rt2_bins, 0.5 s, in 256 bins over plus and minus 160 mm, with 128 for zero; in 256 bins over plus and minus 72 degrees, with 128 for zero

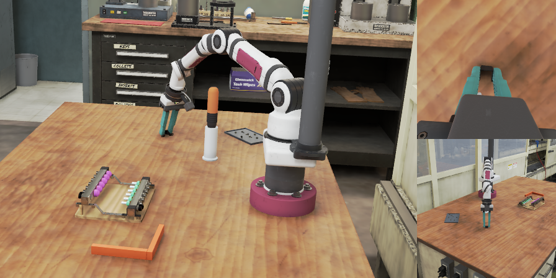R 362 -502 18, 20 -26 -94, -79 -61 0, 20. Camera 150 1472 652, 3 -95 -31, -100 -5 5

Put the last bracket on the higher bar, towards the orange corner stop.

0 129 133 134 129 128 125 225
